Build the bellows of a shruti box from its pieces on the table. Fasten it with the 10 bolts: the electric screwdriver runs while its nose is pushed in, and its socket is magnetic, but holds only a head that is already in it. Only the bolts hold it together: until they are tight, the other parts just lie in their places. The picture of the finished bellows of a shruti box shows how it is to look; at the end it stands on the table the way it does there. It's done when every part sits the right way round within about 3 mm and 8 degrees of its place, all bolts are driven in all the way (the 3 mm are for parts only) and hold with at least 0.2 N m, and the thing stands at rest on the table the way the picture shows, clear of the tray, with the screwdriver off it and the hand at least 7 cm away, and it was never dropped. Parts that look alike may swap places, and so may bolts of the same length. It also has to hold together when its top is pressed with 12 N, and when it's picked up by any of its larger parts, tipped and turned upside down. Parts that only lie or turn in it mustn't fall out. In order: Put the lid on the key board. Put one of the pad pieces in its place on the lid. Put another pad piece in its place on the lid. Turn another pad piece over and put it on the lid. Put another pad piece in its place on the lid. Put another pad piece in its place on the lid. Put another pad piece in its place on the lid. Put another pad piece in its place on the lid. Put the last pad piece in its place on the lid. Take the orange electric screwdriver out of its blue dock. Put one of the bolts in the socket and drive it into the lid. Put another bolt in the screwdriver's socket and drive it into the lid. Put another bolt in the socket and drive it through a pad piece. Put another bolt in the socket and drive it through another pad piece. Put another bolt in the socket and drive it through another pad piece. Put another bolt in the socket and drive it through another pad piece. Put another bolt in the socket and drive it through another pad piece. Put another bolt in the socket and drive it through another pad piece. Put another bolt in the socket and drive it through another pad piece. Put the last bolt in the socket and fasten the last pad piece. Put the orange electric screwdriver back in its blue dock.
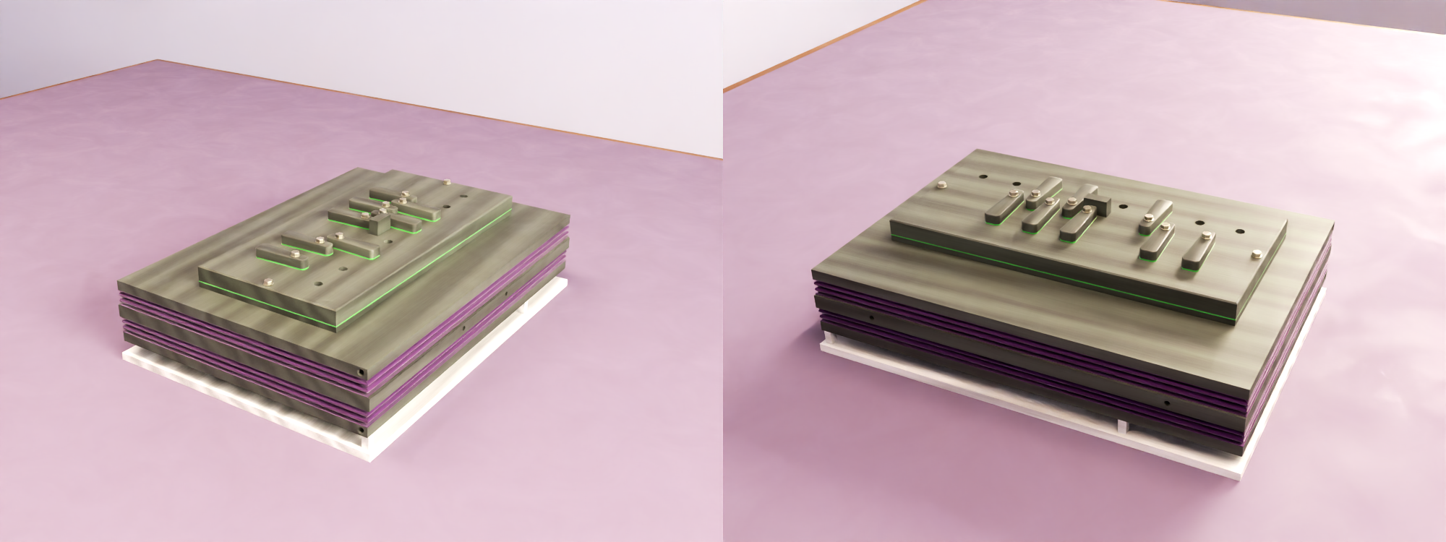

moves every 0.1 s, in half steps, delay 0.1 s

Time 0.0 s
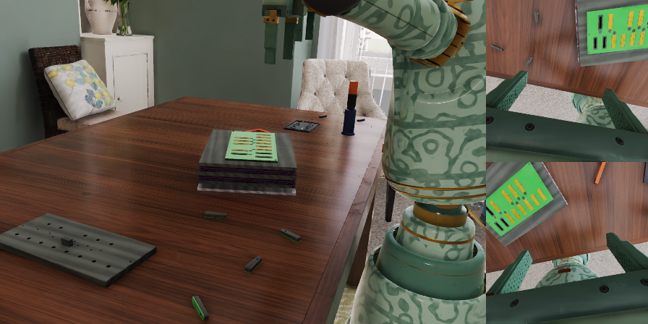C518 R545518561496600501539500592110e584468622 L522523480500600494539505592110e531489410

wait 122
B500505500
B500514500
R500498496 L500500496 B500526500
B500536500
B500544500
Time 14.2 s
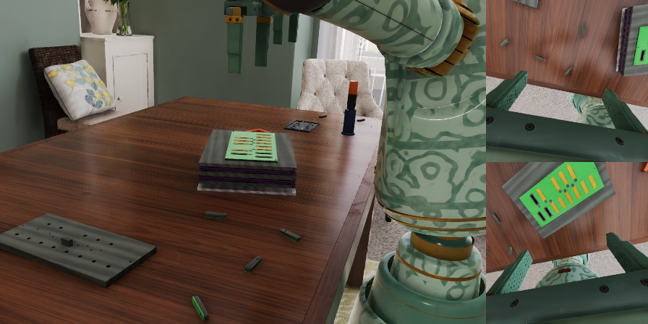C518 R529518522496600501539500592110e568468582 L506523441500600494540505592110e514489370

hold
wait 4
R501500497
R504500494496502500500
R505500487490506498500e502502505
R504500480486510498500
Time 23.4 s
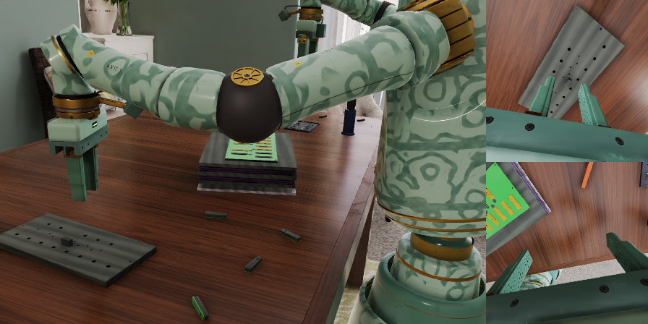C518 R550538575496600501539501592110e610499611 L438574417500600506483505402036e504529389

L473520495502534504500
L482514495502524504500
L487508495499516503500
L490504498498510501500
L494502501501506502500
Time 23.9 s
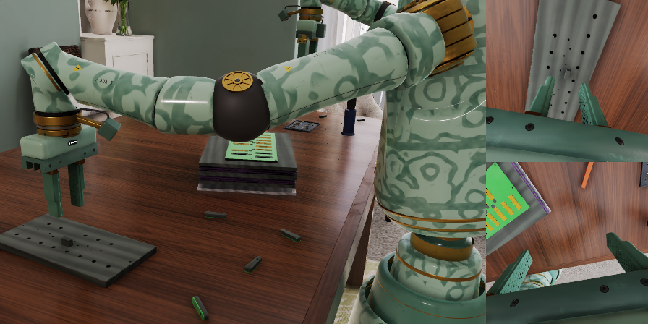C518 R550538575496600501539501592110e610499611 L431580415501600505455505411036e501531396

L497502499501504502500
L499500498
hold
hold
hold
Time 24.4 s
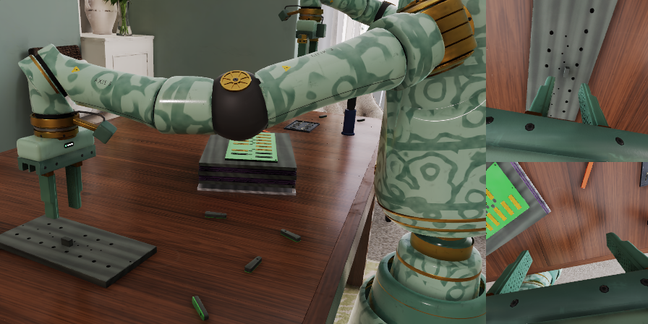C518 R550538575496600501539501592110e610499611 L430581415501600505452505412036e501531397

hold
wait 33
L502506499
L502524499
L502540499
L503544501
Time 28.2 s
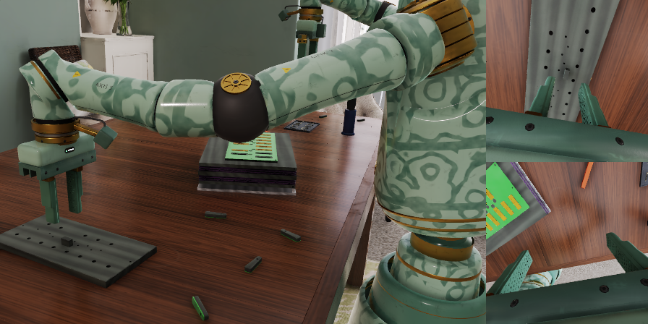C518 R550538575496600501539501592110e610499611 L430584415501600505453505412036e501531397

L503540501
L503532501
L503526501
L500520500
L498516501
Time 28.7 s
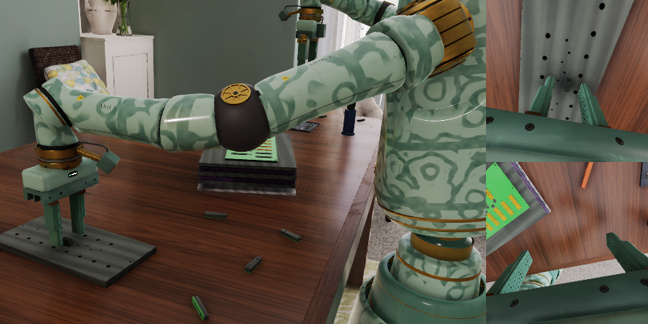C518 R550538575496600501539501592110e610499611 L430594415501600505453505412036e502535399

L499510503
L500506500
hold
hold
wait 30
L500498500500500500464
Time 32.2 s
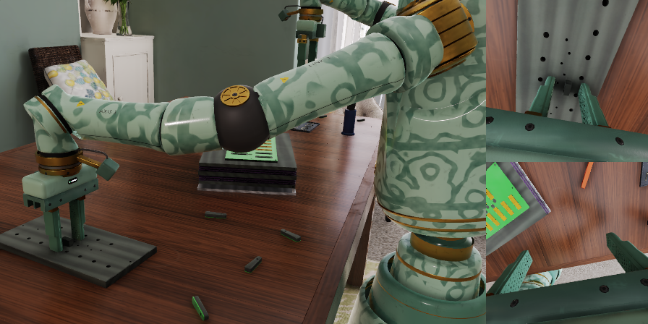C518 R550538575496600501539501592110e610499611 L430595416500600505453505412036e502536400

hold
hold
L503500501
hold
L502488499
L504472498
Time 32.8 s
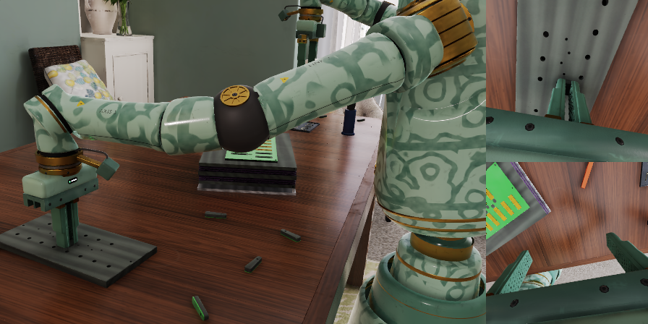C518 R550538575496600501539501592110e610499611 L430595416501600505453505412007e502536400

L506454504500496500500
L512444517500490500500
L521438537500480500500
L534432555500470500500
L542430569501464497500
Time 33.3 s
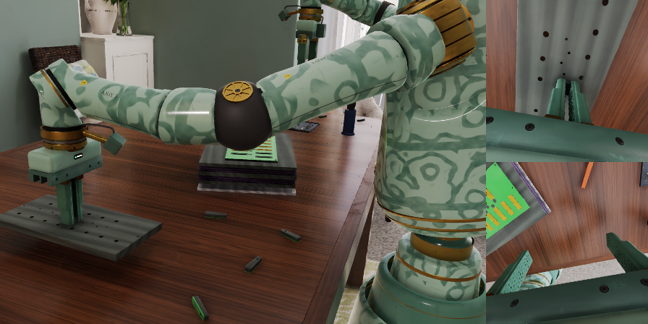C518 R550538575496600501539501592110e610499611 L434583421499600505462504408007e502533395

L548432577501462497500
L550444581501458497500
L551458582500456500500
L552468586502454499500
L553474592502452499500
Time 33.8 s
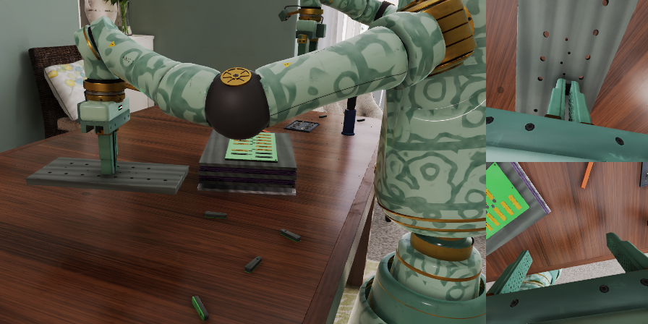C518 R550538575496600501539501592110e610499611 L447569441497600504498504400007e500529396

L553478597501452497500
L555482602501452497500
L557486602500450500500
L555492598500450500500
L555496598502452499500
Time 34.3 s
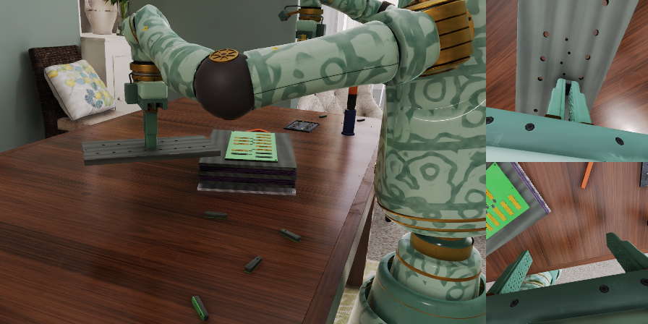C518 R550539575496600501539501592110e610499611 L462565466495600503542504409007e496523408

L556498600502452499500
L556498600500452500500
L554498601500452500500
L553498597502452499500
L552498595503452501500e502492578
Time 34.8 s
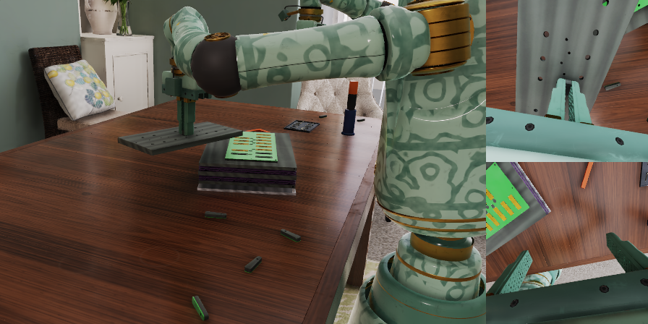C518 R550538575496600501539501592110e610499611 L477565492495600500577504436007e494519427

L554500594503452501500
L556500593500452500500
L554500590500454500500
L551504582503456501500
L541508567503464501500
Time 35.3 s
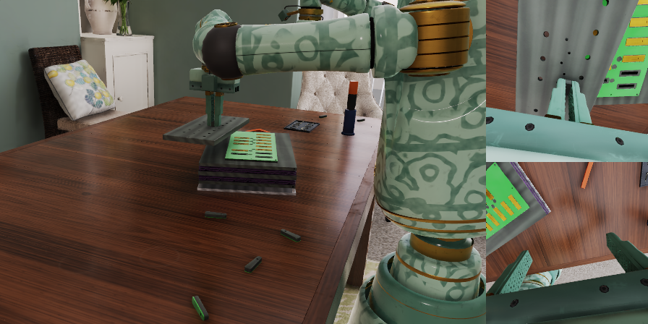C518 R550538575496600501539501592110e610500611 L491566517495600498597505475007e498516449

L531508550500474500500
L519508531500484500500
L507510516503490501500
L503510507
L501510502
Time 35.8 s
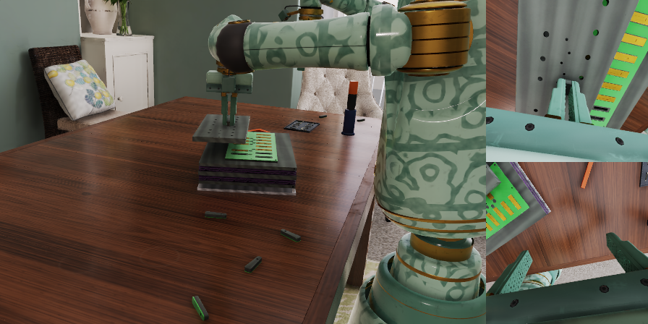C518 R550539575496600501539501592110e610500611 L497569528495600498600505493007e501516456

L500506500
hold
hold
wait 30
L511500500
L530504499
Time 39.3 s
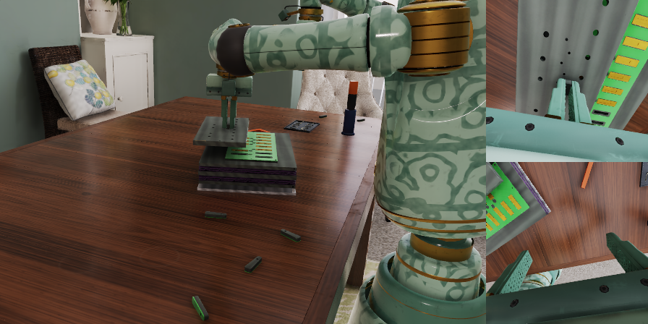C518 R550539575496600501539501592110e610500611 L497570528495600498600505493007e502517456

L546506499
L555506499
L558504498
L557504496
L549504496
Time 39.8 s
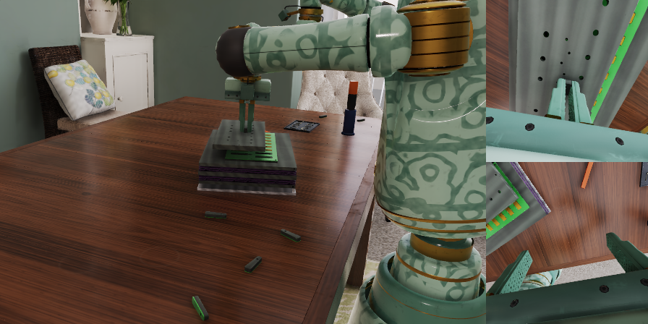C518 R550539575496600501539501592110e610500611 L511572528494600498600505493007e501518456

L533508496
L517510499
L506514499
L503514501
L502510499
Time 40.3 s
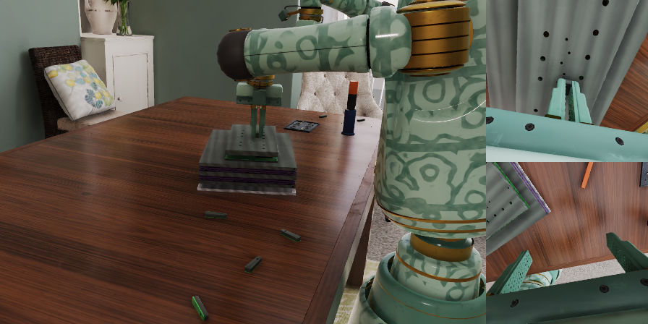C518 R550539575496600501539501592110e610500611 L516576527495600498600505493007e502519456

L502506499
hold
hold
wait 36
L502500499
L502502499
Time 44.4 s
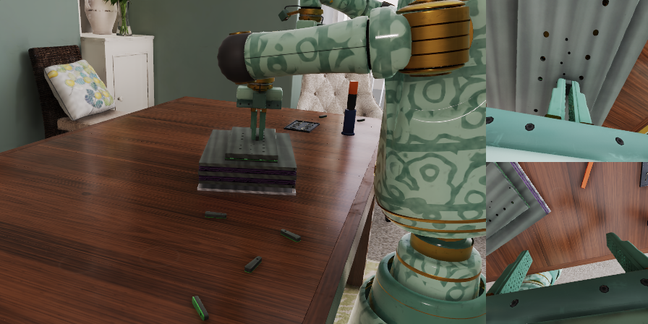C518 R550539575496600501539501592110e610500611 L516577527495600498600505493007e502520456

L500504500
L502504499
L500502500
hold
L499504498
L501504497
hold
L504502498
hold
L503502501
hold
L502504499
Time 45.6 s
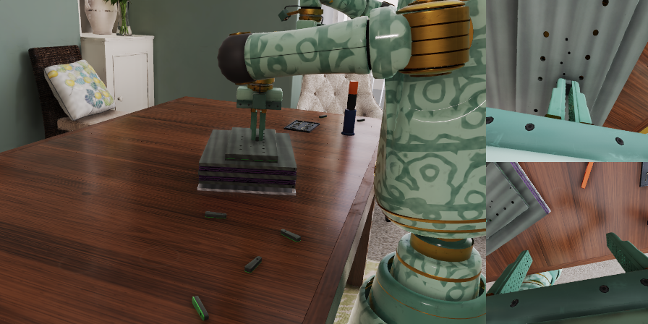C518 R550538575496600501539501592110e610500611 L516577527495600498600505493007e502521456

hold
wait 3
Le499480503
hold
hold
hold
